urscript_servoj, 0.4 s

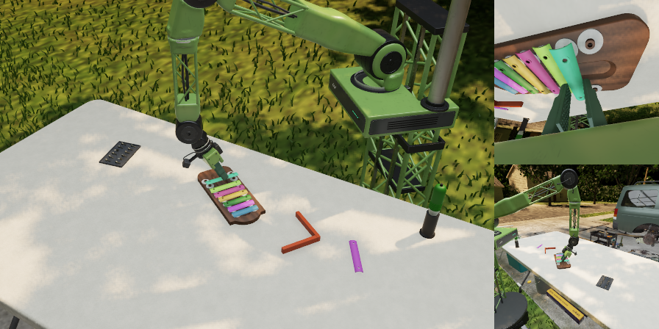R joints -6 61 119 13 28 -25, 619 89 34, -45 6 -89, 26 -95 -19, 22. Torso joints 791. Base. Camera 849 1488 1123, -18 -79 -59, -98 21 1
servoj([-0.1121, 1.0590, 2.0794, 0.2305, 0.4805, -0.4327])
rq_move(200)
set_torso([0.791])
set_base([0.000, 0.000, 0.0000])

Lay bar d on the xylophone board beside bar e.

servoj([-0.1124, 1.0613, 2.0777, 0.2313, 0.4796, -0.4335])
rq_move(215)
